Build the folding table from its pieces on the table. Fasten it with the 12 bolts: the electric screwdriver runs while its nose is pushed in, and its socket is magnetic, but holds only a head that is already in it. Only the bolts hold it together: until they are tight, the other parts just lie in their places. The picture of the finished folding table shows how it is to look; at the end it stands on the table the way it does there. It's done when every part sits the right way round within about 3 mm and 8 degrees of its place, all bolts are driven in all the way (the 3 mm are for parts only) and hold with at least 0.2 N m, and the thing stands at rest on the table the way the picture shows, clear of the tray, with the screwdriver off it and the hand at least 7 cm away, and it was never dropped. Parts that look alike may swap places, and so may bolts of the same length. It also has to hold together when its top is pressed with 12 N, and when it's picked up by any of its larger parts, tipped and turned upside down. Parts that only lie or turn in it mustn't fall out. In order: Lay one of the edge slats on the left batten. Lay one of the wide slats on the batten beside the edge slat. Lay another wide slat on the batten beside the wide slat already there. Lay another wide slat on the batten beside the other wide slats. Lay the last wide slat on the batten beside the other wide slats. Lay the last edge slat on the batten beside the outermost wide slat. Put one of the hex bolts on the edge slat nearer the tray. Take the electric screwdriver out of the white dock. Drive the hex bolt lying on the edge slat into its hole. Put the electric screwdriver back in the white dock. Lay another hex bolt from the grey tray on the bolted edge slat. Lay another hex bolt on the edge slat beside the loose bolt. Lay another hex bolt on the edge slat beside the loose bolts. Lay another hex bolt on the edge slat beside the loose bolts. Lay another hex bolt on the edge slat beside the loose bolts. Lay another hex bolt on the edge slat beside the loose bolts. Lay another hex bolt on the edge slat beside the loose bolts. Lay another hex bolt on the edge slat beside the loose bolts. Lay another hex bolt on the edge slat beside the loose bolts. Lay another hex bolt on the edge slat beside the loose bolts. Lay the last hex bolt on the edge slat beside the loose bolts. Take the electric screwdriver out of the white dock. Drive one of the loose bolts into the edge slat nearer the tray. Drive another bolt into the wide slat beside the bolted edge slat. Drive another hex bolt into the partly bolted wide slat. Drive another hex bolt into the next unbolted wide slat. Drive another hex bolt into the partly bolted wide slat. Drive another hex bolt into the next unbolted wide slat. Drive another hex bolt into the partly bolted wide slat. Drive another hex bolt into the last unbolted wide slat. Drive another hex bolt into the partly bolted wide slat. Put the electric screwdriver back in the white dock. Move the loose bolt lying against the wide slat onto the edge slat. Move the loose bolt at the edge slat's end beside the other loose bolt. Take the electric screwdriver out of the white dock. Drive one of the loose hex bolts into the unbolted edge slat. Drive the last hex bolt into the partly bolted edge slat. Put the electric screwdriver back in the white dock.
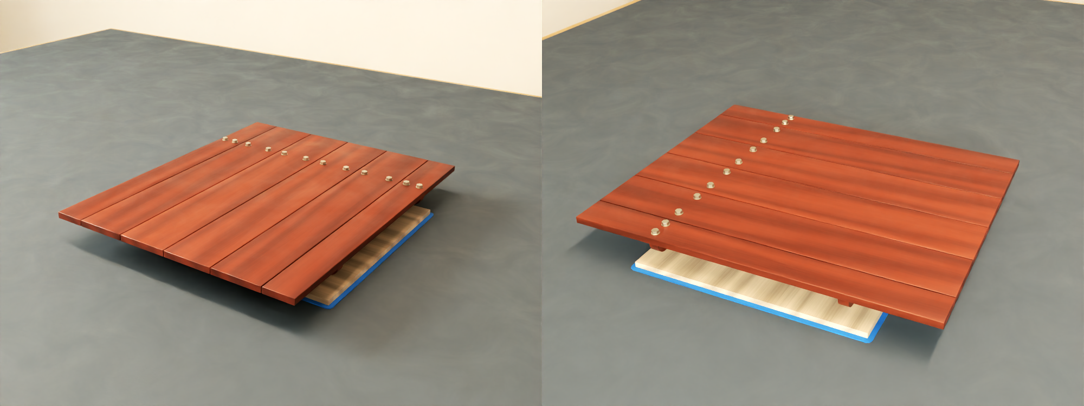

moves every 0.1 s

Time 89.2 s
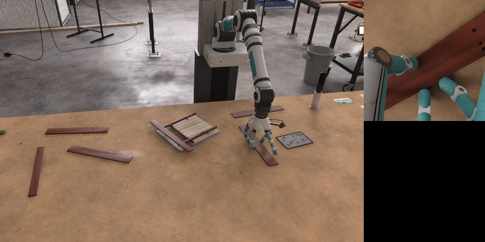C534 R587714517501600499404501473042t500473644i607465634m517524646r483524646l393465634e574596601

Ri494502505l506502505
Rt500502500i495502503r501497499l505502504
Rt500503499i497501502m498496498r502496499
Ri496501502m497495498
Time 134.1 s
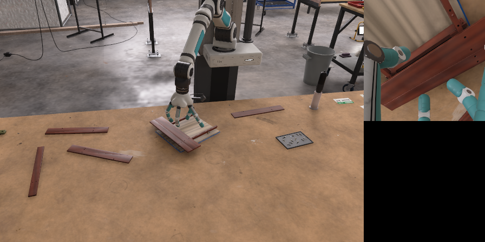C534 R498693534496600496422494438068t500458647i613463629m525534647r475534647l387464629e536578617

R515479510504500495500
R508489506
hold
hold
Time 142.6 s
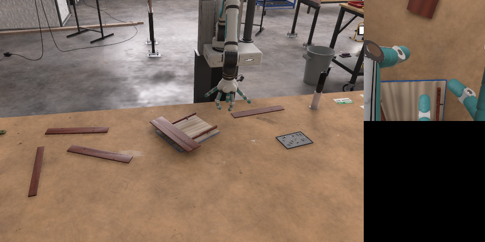C534 R557692567500600499473499404070t500457647i613463629m525535647r475535647l387464629e560556637

R542503525500486499500
R542503526500486500500
R543503526500485500500
R543503525501485499500
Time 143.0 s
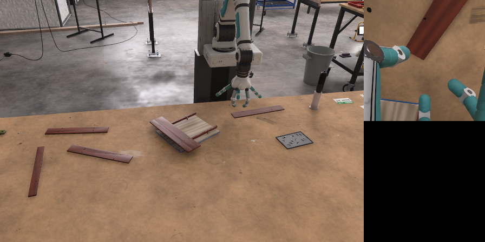C534 R576694578500600499495499400070t500457647i613463629m525535647r475535647l387464629e567553642

R543503525501486499500
R544502525500486499500
R544502525500486499500
R542503525500486499500
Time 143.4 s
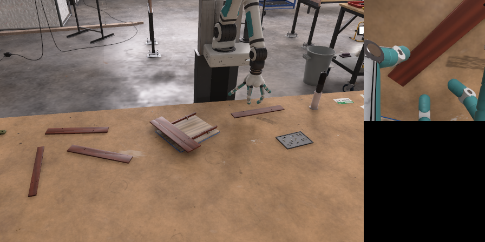C534 R595695588500600499516499401070t500457647i613463629m525535647r475535647l387464629e574552647

R537510523500487499500
R531518518500490499500
R518521511501494499500
R506520504
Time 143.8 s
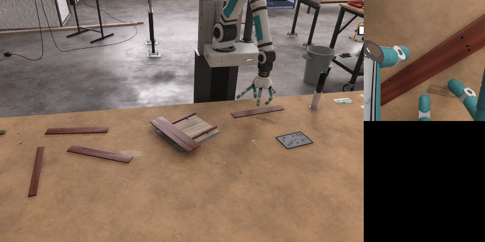C534 R606703595500600500528500404070t500457647i613463629m525535647r475535647l387464629e581554645

R500512501
hold
hold
hold
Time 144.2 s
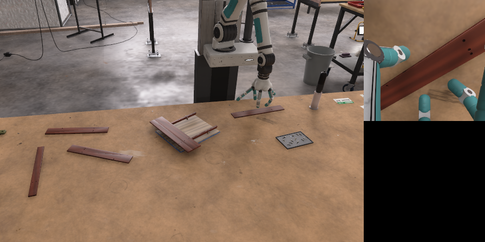C534 R606705595501600500528500404070t500457647i613463629m525535647r475535647l387464629e582555642

hold
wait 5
R499501499
R498505493
R498510488499499500500
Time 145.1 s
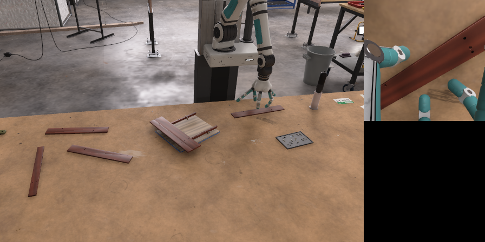C534 R606707593501600500528500404070t500457647i613463629m525535647r475535647l387464629e583556641

R499516487
R499520490500499500500
R499517494
R498510499
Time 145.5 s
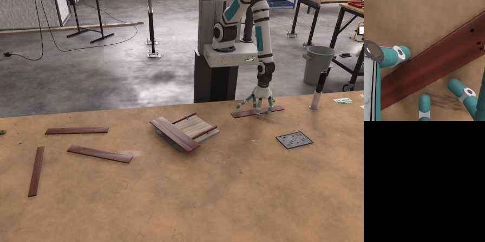C534 R606714589501600500529500404070t500457647i613463629m525535647r475535647l387464629e585562633

R498504502
hold
hold
Rt500502500m499498500r501498500
Rt500506500m496495500r503495500
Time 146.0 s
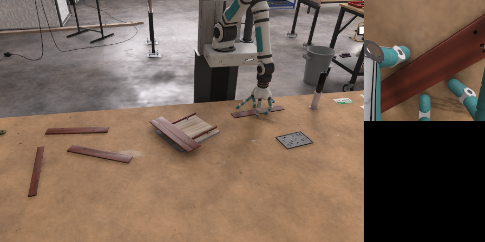C534 R605715589500600500529500404069t500457647i613463629m525534647r475535647l387464629e585562632

Rt500509500m495493500r505492500
Rt500510500m494492500r506491500
Rt500510500m493491500r507490500
Rt500511500m493490500r507490500
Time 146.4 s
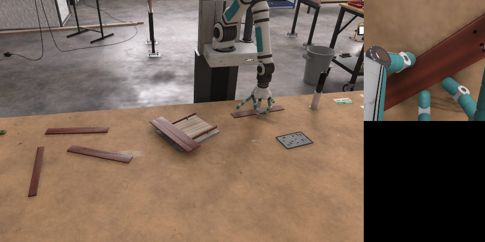C534 R605715589501600500529499404049t500468647i613463629m519527647r481527647l387464629e585562632

Rt500502499i499500501m499498499r501498499l501500501
Rt500505496i497501503m499497497r502497497l505501504
Ri495502504l506502505
Ri494502505r501497498l506502505
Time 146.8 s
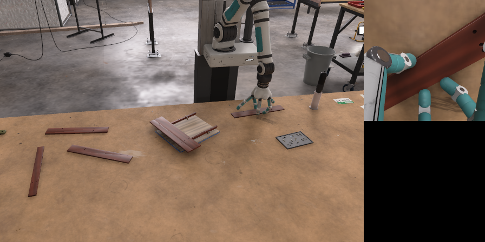C534 R605715589501600500529500404046t500470646i610464632m518526646r482526646l391465633e585562632

Rt500503499i495501504l506502505
Rt500503500i494502505m498497499r502497499l506502505
Rt500502500i494502504l506502504
Ri496501503
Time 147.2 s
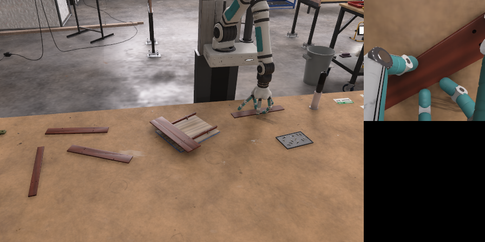C534 R605714589501600500529500404042t500473645i603467638m517525646r483525646l398467638e585562633

Rt500502500i497501502r502497499l503501502
Ri496501503m498496499r502496499l504501503
Rt500503499r502495498l506502503
R499501501i496501502
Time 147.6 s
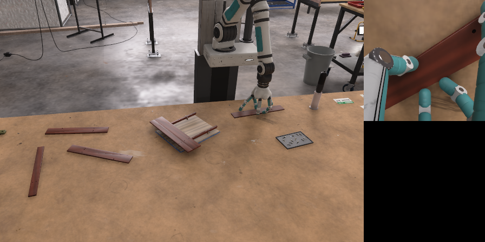C534 R605714589501600500529500404041t500473645i598468641m517525646r483524646l405469642e585562633

Rl504501502
Ri497501501m498496498l504501502
R499500501i496502502l504501502
R499497501i495502503
R500493501i495502503
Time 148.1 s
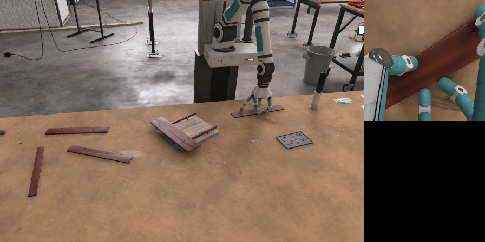C534 R605714589500600500529500404041t500473645i592470644m516524645r484524645l410471644e585562633

R500489501
R499485501
R499479501i499500500
R499474501
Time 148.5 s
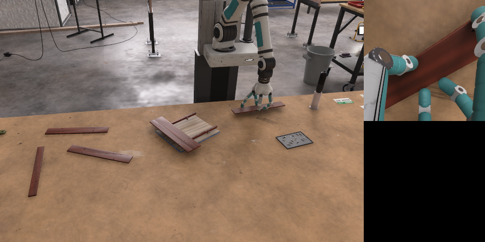C534 R606707589501600500529499404040t500473645i589471645m516524645r484523645l410471644e583558637

R499476501
R499481501
R499490501
R499496501
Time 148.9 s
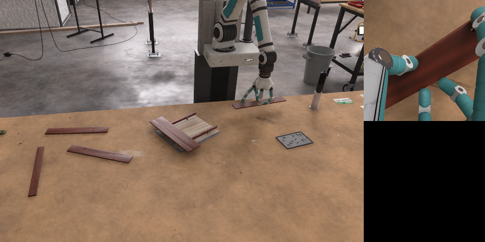C534 R606700589501600500529500404040t500473645i589471645m516524645r484523645l410471644e581555643

hold
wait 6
R498494500500499500500
R494487498500498500500
R482486493500492500500
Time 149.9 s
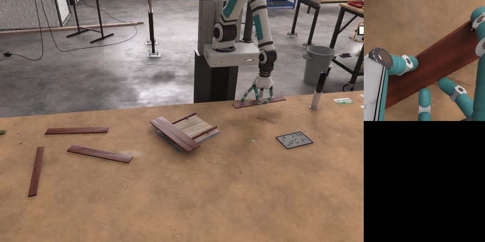C534 R605698589501600500531500405040t500473645i589471645m516524645r484523645l410471644e580554644

R468493486500484500500
R458498481500478500500
R454499480500476500500
R453498480500475500500
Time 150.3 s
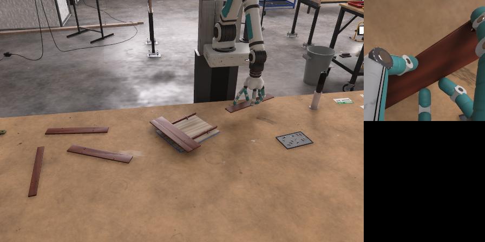C534 R589696581501600500556499417040t500473645i589471645m516524645r484523645l410471644e573554642

R453499480499475500500
R454500479499475501500
R454499478499476501500
R455500478500476501500
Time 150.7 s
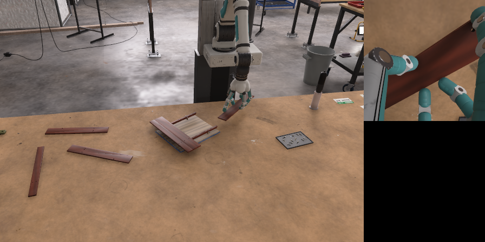C534 R570696572501600500582499443040t500473645i589471645m516524645r484523645l410471644e566556637

R454500480500475501500
R454501481500475501500
R455500483499475500500
R455500482499475500500
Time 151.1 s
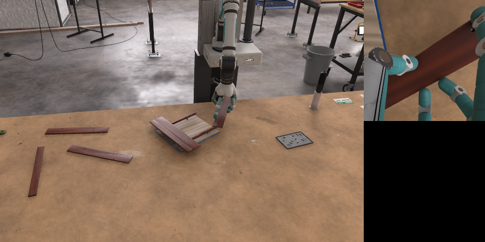C534 R551697563501600500597499477040t500472645i589471645m516524645r484523645l410471644e558559632

R454499481500476501500
R454499480500476501500
R455499480500475500500
R455499480499475500500
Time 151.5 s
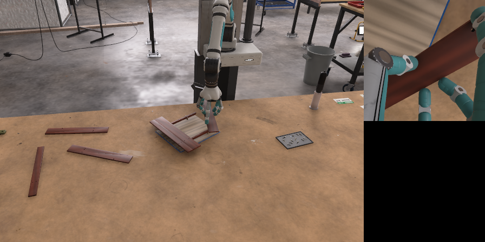C534 R531697554501600500599498513040t500472645i589471645m516524645r484523645l410471644e549565626

R455499480499476501500
R455499480499476501500
R455500479500475501500
R459505481500478500500
